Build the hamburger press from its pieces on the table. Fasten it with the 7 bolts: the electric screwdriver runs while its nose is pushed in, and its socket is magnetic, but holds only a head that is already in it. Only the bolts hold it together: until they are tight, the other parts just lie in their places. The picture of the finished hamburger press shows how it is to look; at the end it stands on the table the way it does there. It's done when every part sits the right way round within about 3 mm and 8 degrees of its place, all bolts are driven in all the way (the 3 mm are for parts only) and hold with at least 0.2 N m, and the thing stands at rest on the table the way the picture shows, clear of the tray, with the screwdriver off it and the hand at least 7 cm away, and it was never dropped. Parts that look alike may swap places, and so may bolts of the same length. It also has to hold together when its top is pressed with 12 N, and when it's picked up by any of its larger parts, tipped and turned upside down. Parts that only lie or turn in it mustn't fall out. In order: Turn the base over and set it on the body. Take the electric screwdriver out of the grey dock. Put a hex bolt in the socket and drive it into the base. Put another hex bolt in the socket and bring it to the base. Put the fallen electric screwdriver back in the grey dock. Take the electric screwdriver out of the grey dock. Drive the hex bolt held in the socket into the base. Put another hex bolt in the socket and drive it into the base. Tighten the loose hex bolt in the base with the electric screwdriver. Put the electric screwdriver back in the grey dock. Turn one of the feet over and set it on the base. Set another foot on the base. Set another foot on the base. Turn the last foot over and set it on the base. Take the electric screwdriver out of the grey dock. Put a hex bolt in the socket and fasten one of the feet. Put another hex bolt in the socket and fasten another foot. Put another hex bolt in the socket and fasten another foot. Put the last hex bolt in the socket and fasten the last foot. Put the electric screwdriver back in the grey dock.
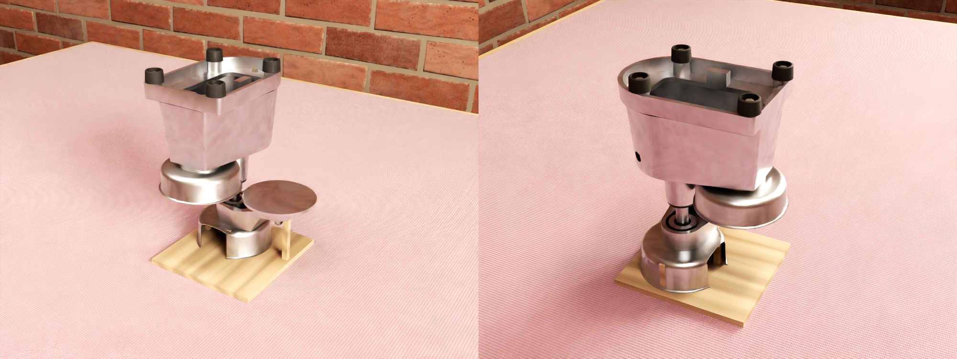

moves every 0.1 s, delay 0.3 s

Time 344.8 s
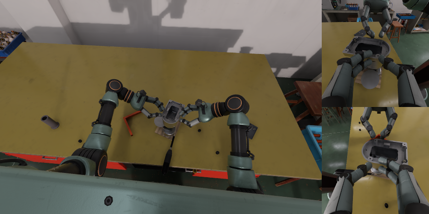C558 R525651329425564516520499598014t500484646i512515647m488514647e562631244 L498649339587543476473501404014t500516645i512485646m488485646e440626273

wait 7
R499500500
hold
R498499500
hold
hold
hold
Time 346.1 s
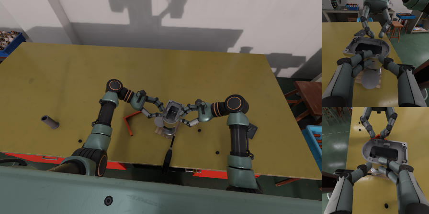C558 R524651329425564516519499598014t500484646i512515647m488514647e561631244 L498649339587543476473501404014t500516645i512485646m488485646e440626273

hold
hold
hold
hold
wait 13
